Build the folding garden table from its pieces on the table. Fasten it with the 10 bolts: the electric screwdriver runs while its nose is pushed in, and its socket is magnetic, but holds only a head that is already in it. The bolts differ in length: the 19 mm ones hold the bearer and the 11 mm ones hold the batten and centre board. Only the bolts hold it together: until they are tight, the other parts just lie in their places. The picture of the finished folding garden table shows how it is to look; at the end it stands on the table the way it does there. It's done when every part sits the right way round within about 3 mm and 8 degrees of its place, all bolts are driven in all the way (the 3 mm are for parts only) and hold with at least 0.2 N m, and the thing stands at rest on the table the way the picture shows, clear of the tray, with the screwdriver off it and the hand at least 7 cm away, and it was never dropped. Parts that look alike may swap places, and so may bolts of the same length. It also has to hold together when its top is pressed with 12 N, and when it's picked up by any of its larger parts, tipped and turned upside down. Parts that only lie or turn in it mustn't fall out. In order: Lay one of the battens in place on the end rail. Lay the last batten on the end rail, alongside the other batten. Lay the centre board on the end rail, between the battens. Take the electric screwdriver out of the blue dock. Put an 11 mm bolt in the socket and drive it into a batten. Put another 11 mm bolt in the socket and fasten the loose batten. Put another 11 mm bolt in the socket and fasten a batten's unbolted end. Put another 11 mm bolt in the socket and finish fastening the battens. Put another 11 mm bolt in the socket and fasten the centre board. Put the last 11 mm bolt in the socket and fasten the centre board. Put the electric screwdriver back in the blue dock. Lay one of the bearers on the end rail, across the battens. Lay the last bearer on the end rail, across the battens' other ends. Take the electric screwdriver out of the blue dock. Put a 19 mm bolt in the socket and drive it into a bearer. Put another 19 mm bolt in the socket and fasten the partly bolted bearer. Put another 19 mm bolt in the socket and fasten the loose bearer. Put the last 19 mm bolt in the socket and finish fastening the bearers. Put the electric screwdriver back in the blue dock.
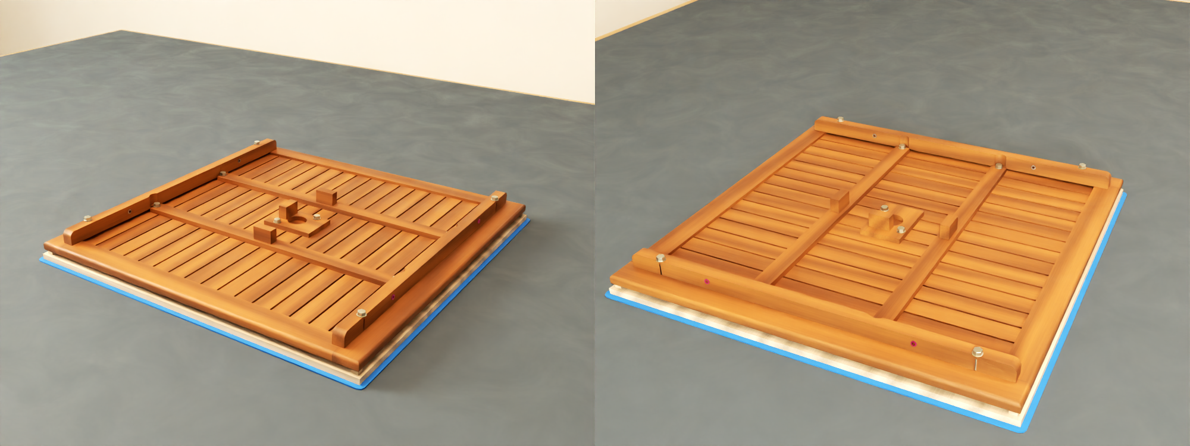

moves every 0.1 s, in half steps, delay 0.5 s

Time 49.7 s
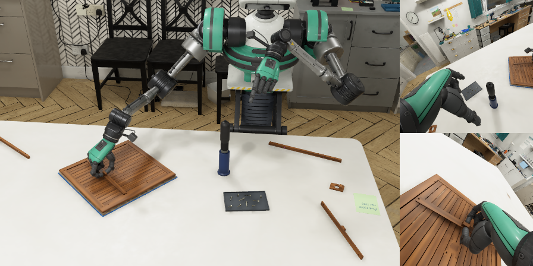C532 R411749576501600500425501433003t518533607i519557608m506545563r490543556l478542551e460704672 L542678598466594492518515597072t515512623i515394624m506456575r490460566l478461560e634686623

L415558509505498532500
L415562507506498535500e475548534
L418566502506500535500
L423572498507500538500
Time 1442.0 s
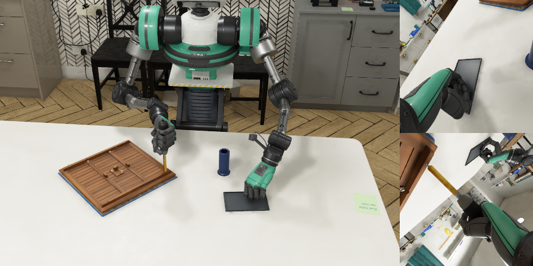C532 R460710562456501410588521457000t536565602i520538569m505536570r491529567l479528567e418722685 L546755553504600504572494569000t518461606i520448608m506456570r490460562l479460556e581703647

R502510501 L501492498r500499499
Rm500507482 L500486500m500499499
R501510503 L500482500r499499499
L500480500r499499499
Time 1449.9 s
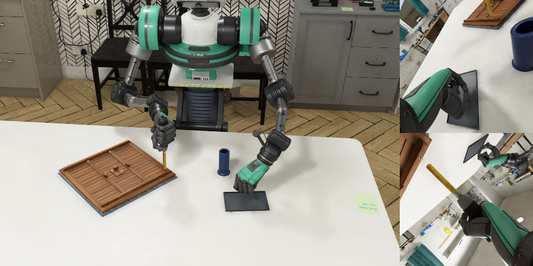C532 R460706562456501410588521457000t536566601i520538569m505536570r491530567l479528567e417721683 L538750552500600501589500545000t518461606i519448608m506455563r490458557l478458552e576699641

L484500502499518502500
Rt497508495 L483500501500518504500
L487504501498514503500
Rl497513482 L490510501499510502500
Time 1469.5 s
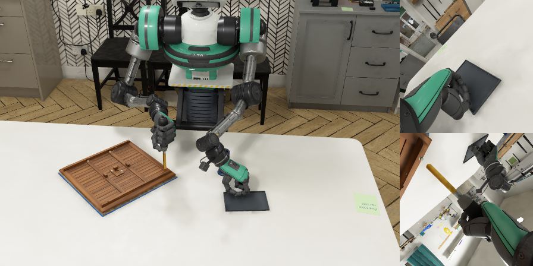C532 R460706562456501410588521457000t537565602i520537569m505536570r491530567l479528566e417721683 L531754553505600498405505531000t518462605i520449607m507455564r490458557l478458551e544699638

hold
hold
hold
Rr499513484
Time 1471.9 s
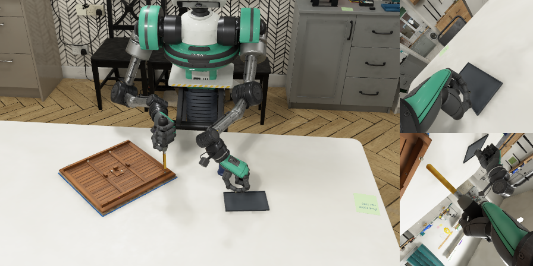C532 R460706562456501410588521457000t536566602i520538569m505536570r491530568l479528567e417721683 L531750553505600498405505532000t518462606i520449607m507455564r490458557l478458551e545699638

R499490502t498507496 L501490503
R496482502504500498500i501508487 L493486503498502499500
R490478505505500496500 L486484503497504501500
R478480512512500493500 L478484505494506501500
R465490518516500489500 L471484508493508503500
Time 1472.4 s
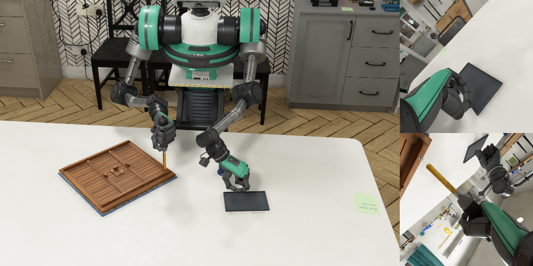C532 R460706562456501410588521457000t536565602i520538569m505536570r491530568l479528567e417721683 L531750553505600498405505532000t518462606i520449607m507455564r490458557l478458551e545699638

R453496524520498487500r498512482 L463488509491510503500
R447504527524498485500 L456492509490512505500
R445506526528498482500e449474517 L452498512490514505500
R449508524526500481500 L449498512488514507500
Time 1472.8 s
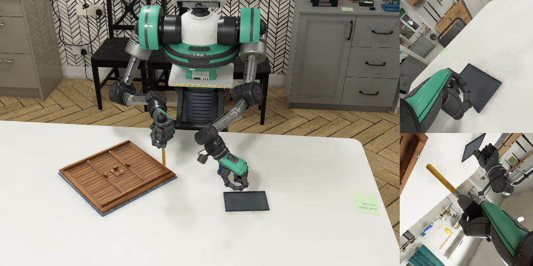C532 R459704563456503410588520458000t536565602i520538569m505536570r491530568l479528567e416720682 L529747553505600497406505533000t518462606i520449607m507455564r490458557l478458551e545700638

R454510520526498481500 L451502513488514507500
R456514517526498481500l498513481 L454500513489512510500
R461512513526498479500 L454502516489512510500
R467514510526500479500 L455500518491512511500
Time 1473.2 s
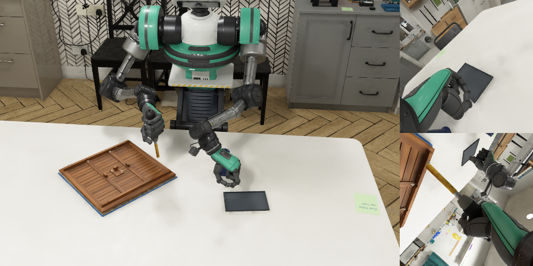C532 R449704568458520411591518461000t536565602i520538569m505536570r491530567l479528567e406716684 L521745555501600490408505540000t518462606i520449607m507455564r490458557l478458551e545703641

R475514505524500477500 L455500521491512511500
R480516501524498477500 L458498521492512512500e509516515
R488516497522498476500r499513483 L459498523491512513500
R495516492521498478500 L461496527493512515500
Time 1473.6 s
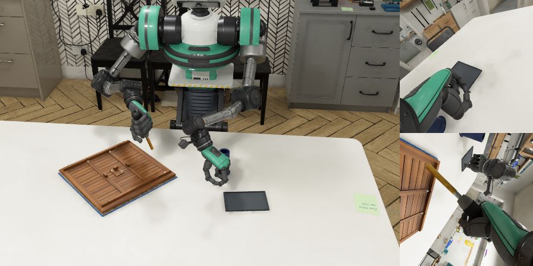C532 R441707571463538415593513465000t536565602i520538569m505536570r491530567l479528567e397710688 L512745557496599484412504547000t518462606i520449607m507455564r490458557l478458551e544707644

R505520489520498477500 L460496532493510515500
R509520487521496475500 L463494535495510516500
R516522482521496475500 L465492539496510517500
R521522478519498474500 L467490543496510517500
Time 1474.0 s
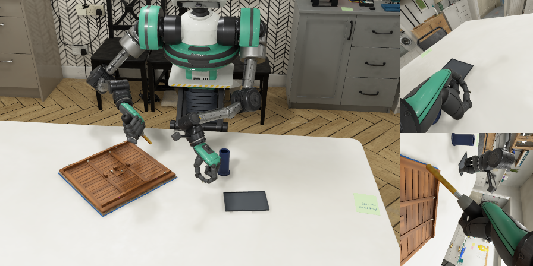C532 R436711573471556423594504467000t536565602i520538569m505536570r491530567l479528566e393706688 L503745560487597478416501554000t518462606i520449607m507455564r490458557l478458551e545710648

R528524475517498473500m501507482 L470488550498508518500
R533524474517498473500 L471484555499508516500
R541526469516496472500 L476478563502508516500e514520530
R545528467514496471500 L480474571504508517500
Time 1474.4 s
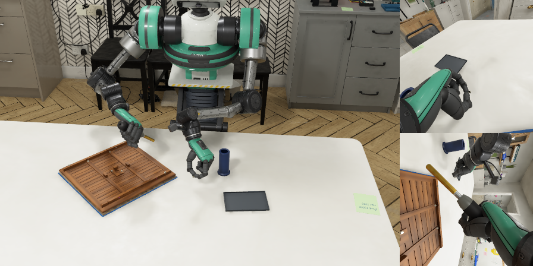C532 R437717570484572432595492469000t536565602i520538569m505536570r491530567l479528566e394706684 L493744567474593475421495561000t518462606i520449607m507455564r490458557l478458551e546715652

R546528466513498473500 L486472577506508516500
R546526466512498474500 L489470576507506514500
R543524478509498479500 L493472569508504510500
R538520493507498485500 L495474559509504508500e507508519
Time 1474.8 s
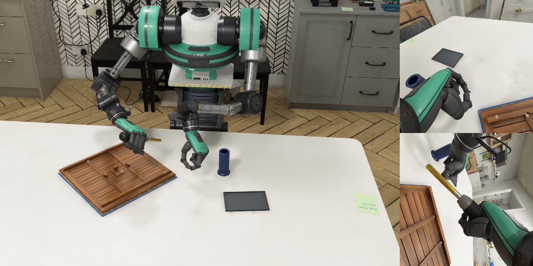C532 R443722565499581442593479469000t536565602i520538569m506536570r491530567l479528566e400708678 L487741577462589475426487565000t518462606i520449607m507455564r490458557l478458551e548719659

R530514510504500491500t499507495 L497480541506504506500
R524508518m500507481 L499486528504502505500
R519506519 L500494514
R513502513i500508486r498512483
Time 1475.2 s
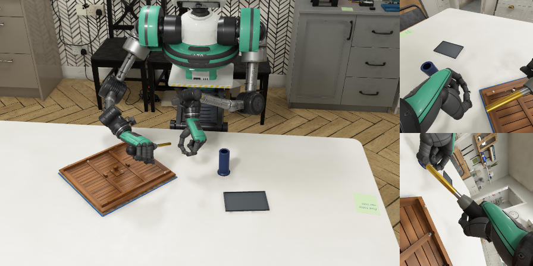C532 R452728559514584448589466468000t536565602i520538569m506536570r491530567l479528566e409709670 L484736591453586480430478568000t518462606i520449607m507455564r490458557l478458551e551724666

hold
R502498504t498507496 L500500500
hold
hold
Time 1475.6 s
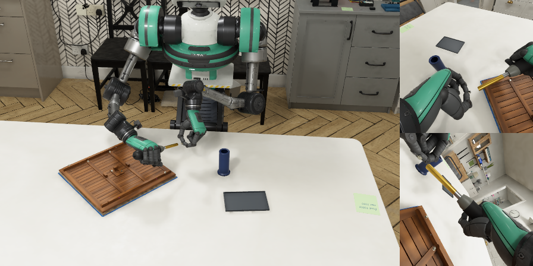C532 R460732560521585451586460468000t536565602i520538569m506536570r491530567l479528566e412712670 L483732600448584484433472568000t518462606i520449607m507455564r490458557l478458551e552725669

hold
hold
hold
Ri501508486
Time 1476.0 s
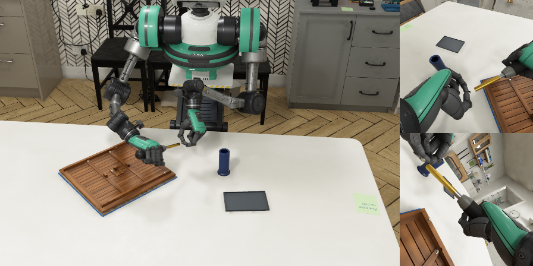C532 R461732561521584451586460468000t536565602i520538569m506536570r491530567l479528566e412713671 L483732600448584484433471568000t518462606i520449607m507455564r490458557l478458551e552725669

Rt497507496m500507482
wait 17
Rt498506496
hold
hold
hold
hold
hold
hold
hold
hold
Rt499506496
R500496500498500499500
R503492499495498497500
R506488499488496490500
R507484500483494486500
R506484502479494484500
R507480500478494483500
R506484499481496485500t498506497
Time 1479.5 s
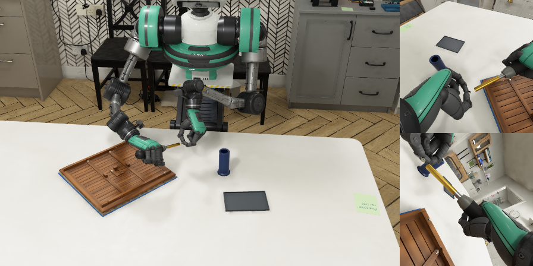C532 R461732561521584450586460468000t536565602i520538569m505536570r491530567l479528566e412713671 L483732600448584484433471568000t518462606i520449607m507455564r490458557l478458551e552725669

R506488499488498490500i501508487
R503494502494498494500
hold
hold
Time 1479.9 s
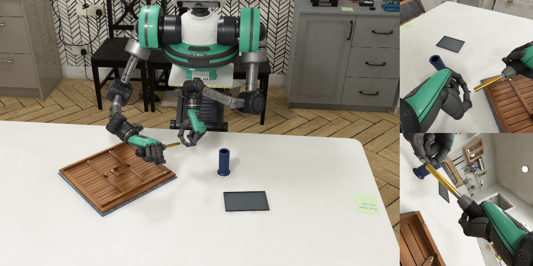C532 R462729561530576442583450476000t536565601i520538569m505536570r491530567l479528566e414715673 L483732600448584484433471568000t518462606i520449607m507455564r490458557l478458551e552725669

R500498500
Rr499513483 L500498500
hold
hold
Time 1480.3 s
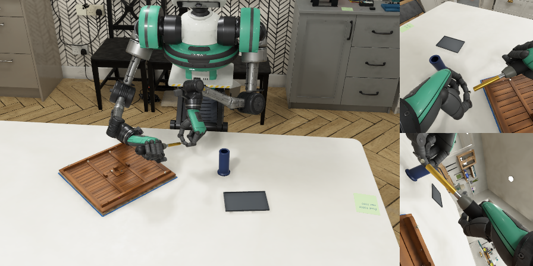C532 R464727560537567436579441483000t536565602i520538569m505536570r491530567l479528566e417717675 L483732600448584484433471568000t518462606i520449607m507455564r490458557l478458551e552725669

L501498503
hold
Rt497507496
L500500500
hold
L500500500
hold
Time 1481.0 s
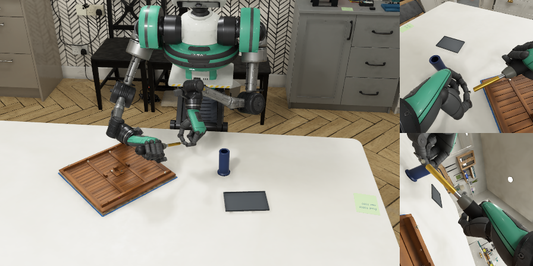C532 R464727560537567436579441484000t536565602i520538569m505536570r491530567l479528566e417717675 L483732600448584484433471568000t518462606i520449607m507455564r490458557l478458551e552725669

hold
hold
hold
hold
hold
Rt498507495r498512483
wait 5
Rl498513482
Ri501508486
hold
hold
Rt498506497
hold
hold
hold
hold
R502496501498498499500
R507496504494496491500
R510496507492494487500
R510496507492494487500
R508496505493496493500
R507498504
R504498505t499507496
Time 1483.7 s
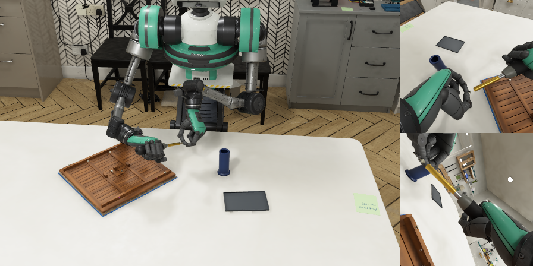C532 R464727560538566436579440484000t536565602i520538569m505536570r491530567l479528566e418717675 L483732600448584484433471568000t518462606i520449607m507455564r490458557l478458551e552725669

R502498504
R502500504
Rt498507495
R501500503503502502500 Li500504497
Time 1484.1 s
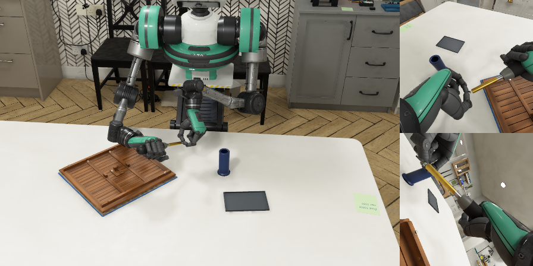C532 R466726561545560433574434491000t536565602i520538569m505536570r491530567l479528566e421719676 L483732600448584484433471568000t518462606i520449607m507455564r490458557l478458551e552725669

R498502503509504508500l497512482
R495504504513506513500
R495504504515508517500
R492504505515508517500l498513482
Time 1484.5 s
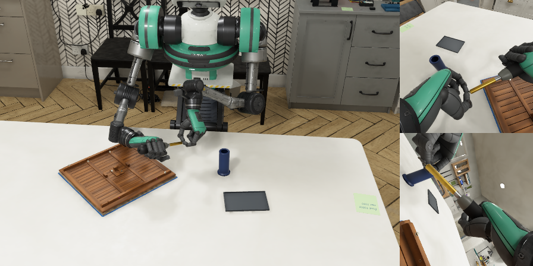C532 R466726562545559433574433492000t536565603i520538569m505536570r491530567l479528566e421720676 L483732600448584484433471568000t518462606i520449607m507455564r490458557l478458551e552725669

R494504506515508517500
R494502506513506513500
R497500505509504508500
hold
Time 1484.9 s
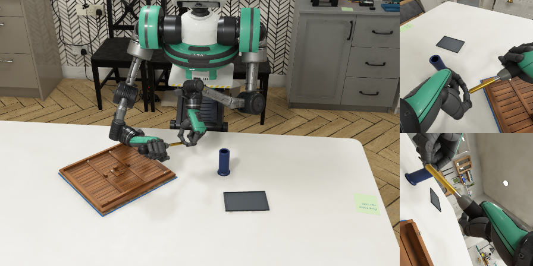C532 R466727562541564434577437487000t536565602i520538569m505536570r491530567l479528566e419719677 L483732600448584484433471568000t518462606i519449607m507455564r490458557l478458551e552725669

hold
R500498500 L500498500
Rt497506496
Rl498513481
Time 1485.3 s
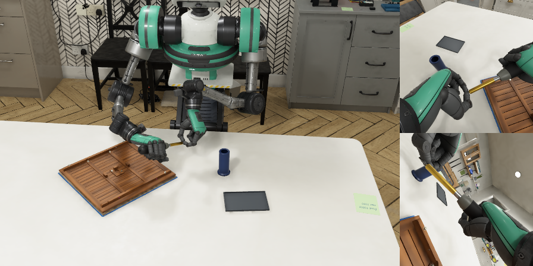C532 R464729563530573439582448477000t536565602i520538569m505536570r491530567l479528566e414717677 L483732600448584484433471568000t518462606i519449607m507455564r490458557l478458551e552725669

hold
Lt500498499
Rt498506497
Rr499513483
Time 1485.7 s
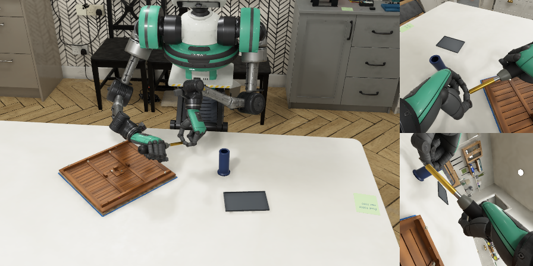C532 R464729563529575440583449476000t536565602i520538569m505536570r491530567l479528566e414717677 L483732600448584484433471568000t518462606i519449607m507455564r490458557l478458551e552725669

Lt500497499
hold
hold
hold
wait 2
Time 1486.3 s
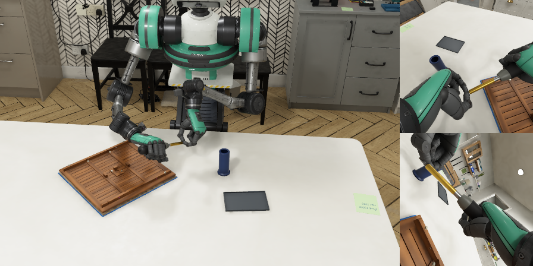C532 R464729563529575440583449476000t536565602i520538569m505536570r491530567l479528566e414717677 L483732600448584484433471568000t518462606i519449607m507455564r490458557l478458551e552725669

hold
hold
Rr498513483
hold
hold
Ri500508487l499513481
hold
Lt499498499
hold
Rl498512481
hold
Ri501508487
Rt499507496
hold
hold
hold
Rl498513482
hold
hold
Rt498507495
hold
hold
Rm500507481
hold
hold
Li501505497
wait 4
Rt498506497
hold
hold
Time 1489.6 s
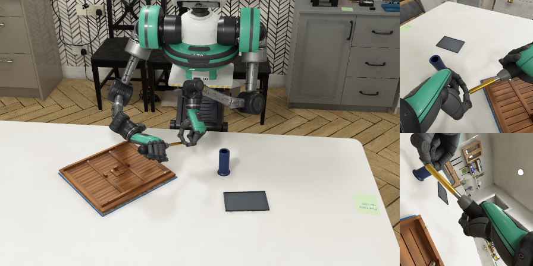C532 R464729563529575440583449476000t536565602i520538569m505536570r491530567l479528566e414717677 L483732600448584484433471568000t518462606i519449608m507455564r490458557l478458551e552725669

Ri501508486
hold
Rt497507496
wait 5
Rt498507495
hold
Rm500507482
hold
hold
hold
hold
L499500502t500498500i501503498
Lt500499500i500501499
Lt500501500i500499500
Lt500502500
L502500501t500503500i500498500
Rt499506496 Lt500503500i499497500
Lt500506500i499492500m500500502r500501501l500501501
Lt500504500i499492500m500501505r500501504l500502504
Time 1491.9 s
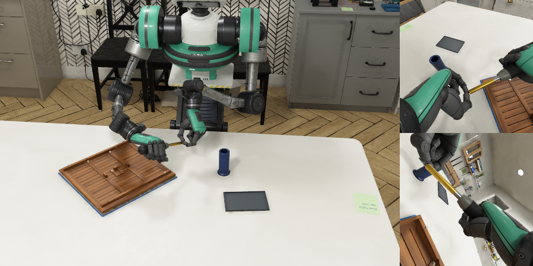C532 R464729563529575440583449476000t535565602i520538569m505536570r491530567l479528566e414717677 L483732600448584484433471568000t518462606i519449608m507455564r490458557l478458551e552725669

Lt500501500m500501504l500501503
Lm499500506r500501507l501502503
Lm499500506r500501505l501502503
Lm500500502r500501504
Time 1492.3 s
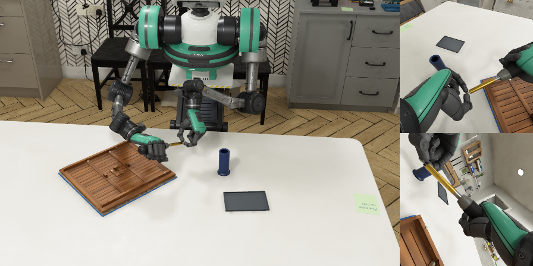C532 R464729563529575440583449476000t536565602i520538569m505536570r491530567l479528566e414717677 L483732601448584484433471568000t517465606i519446608m507455564r490458557l478458551e552725669

Ri502508487 Lt500500501m500500502
R498496499 Lm500500502r500500501l500500501
R496494495 L503500502
R489490488i501508487 L508498503501502498500l500499501e513498494
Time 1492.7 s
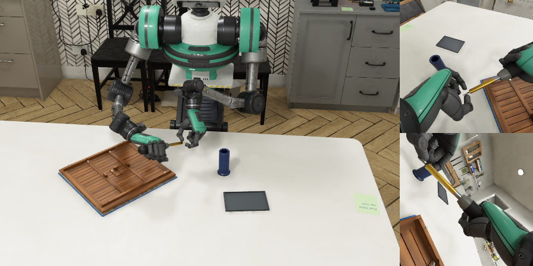C532 R464729563529575440583449476000t536565601i520538569m505536570r491530567l479528566e414717677 L483732600448584484433471568005t517467606i518439608m506456570r490460563l479461555e552725669

R481488481 L517496499500506496500l500499501e527494484
R472482473499500502500 L537484483500514493500e551482462
R467478467500502504500 L558472466499522490500l500500501e571468446
R462466466497508512500t497507497 L573458450498528484500
R460460469494514520500 L579450444496530483500e565458451
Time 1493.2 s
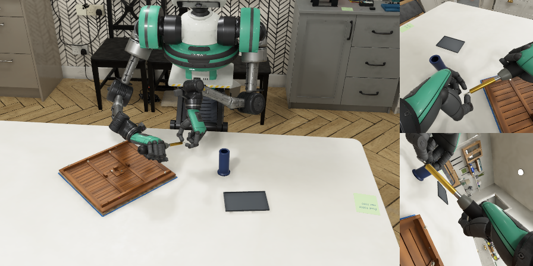C532 R464729563529575440583449476000t536565601i521538569m505536570r491530567l479528566e414716676 L483732600448584484433471568004t517467607i518439608m506457573r490460565l479462558e552725670

R460454477490518527500 L580444447496532483500
R461454479488520530500 L582442451495532485500
R462452478488520530500t498507495i500508487 L584446454494532484500
R465456477489520531500 L586448456489532484500
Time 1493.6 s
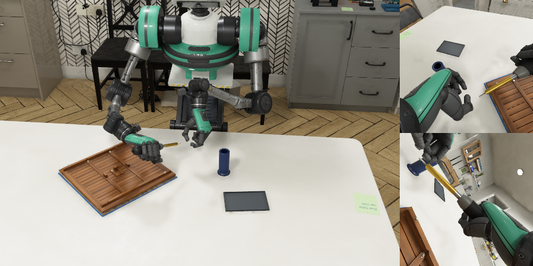C532 R460727559528574439583449476000t536565601i520538569m505536570r491530567l479528566e414714672 L488730599450586487436474572004t517467607i518439608m506457574r490460566l479461559e561722663

R462456478489520531500 L588446459489532484500
R463462481489520531500 L590442461486532484500
R461464479488520530500 L588442464485530483500
R461468479488520530500m501507482 L584444469482530484500
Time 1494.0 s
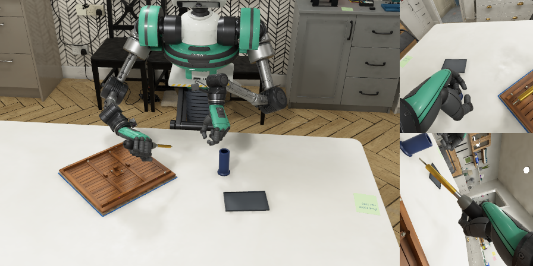C532 R450718552508573432587462469000t536565603i520538569m505536570r491530567l479528566e409710669 L506719587460591496453483586004t517467607i518439608m506457574r490460566l479461559e574714655

R461468479488520530500 L586444474480530483500
R460472481489522531500 L587446480480528483500e564460520
R460476481489522528500 L585446483480526480500
R461478479489520528500i501508487 L580446487477526480500
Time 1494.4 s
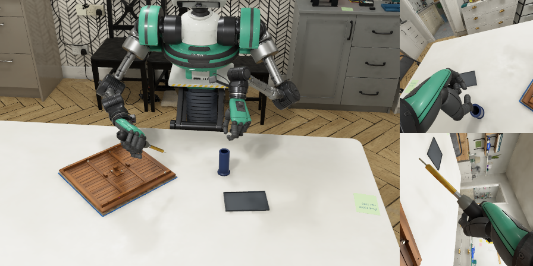C532 R442711547486568428589476461000t536565602i520538569m505536570r491530567l479528566e407706667 L522710580469595498469492595004t517467607i518439608m506457574r490460566l479461559e586706653

R462482478488520530500 L576446492477524480500
R461484475489520531500 L572450496479522481500
R460488474489520531500m500507482 L557460496484518485500
R460490474488520530500 L540474497488512490500
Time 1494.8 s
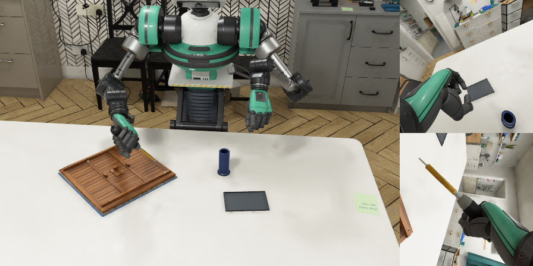C532 R432704542460554426585493449000t536565602i520538569m506536570r491530567l479528566e407704665 L542698573481598490493509599004t517467607i518439608m506457574r490460566l479461559e598699655

R461498475489520528500 L520488499
R460496474489522528500
R460498474489520528500 L500498500500500500500
R463502476490518527500
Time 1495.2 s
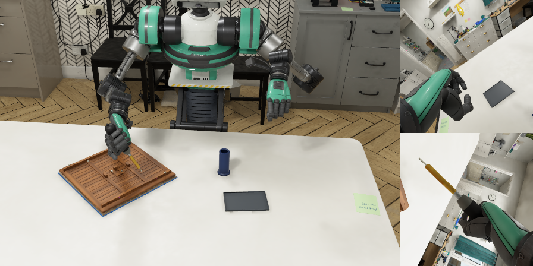C532 R423700537440537429578505437000t536565602i520538569m506536570r491530567l479528566e410704662 L558687570492597478512523597004t517467607i518439608m506457574r490460566l479461559e608692661

R472516484493514522500
R485524490496508514500
R492532497498504506500
R498528499
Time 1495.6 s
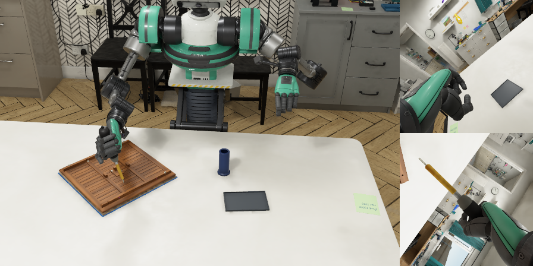C532 R415698533427520435568513427000t536565602i520538569m506536570r491530567l479528566e414704659 L563684570495596473518528594004t517467607i518439608m506457574r490460566l479461559e611690664

R500518500
R500510500m499507482
hold
hold
